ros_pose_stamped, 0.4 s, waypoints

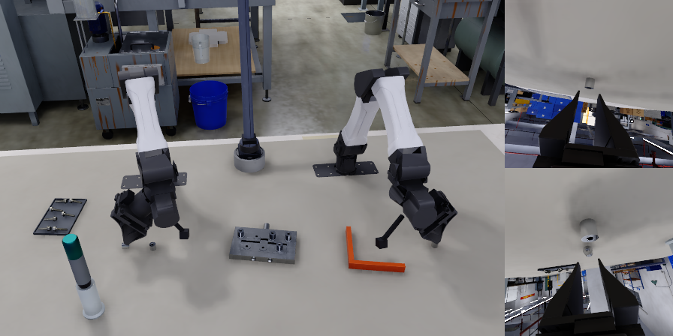R 344 -333 37, 0 -74 -67, 100 1 -1, 31. L 414 432 36, -2 76 -66, -100 -3 0, 31. Camera 1211 -80 847, -81 6 -58, 8 100 -1
right_pose: {position: {x: 0.3445, y: -0.3331, z: 0.0371}, orientation: {x: 0.641, y: 0.651, z: -0.291, w: 0.284}}
right_gripper: {position: 0.0314}
left_pose: {position: {x: 0.4144, y: 0.4318, z: 0.0361}, orientation: {x: -0.652, y: 0.634, z: 0.297, w: 0.290}}
left_gripper: {position: 0.0311}

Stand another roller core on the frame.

right_pose: {position: {x: 0.3466, y: -0.3331, z: 0.0362}, orientation: {x: 0.643, y: 0.649, z: -0.288, w: 0.287}}
left_pose: {position: {x: 0.4144, y: 0.4319, z: 0.0360}, orientation: {x: -0.652, y: 0.635, z: 0.297, w: 0.290}}
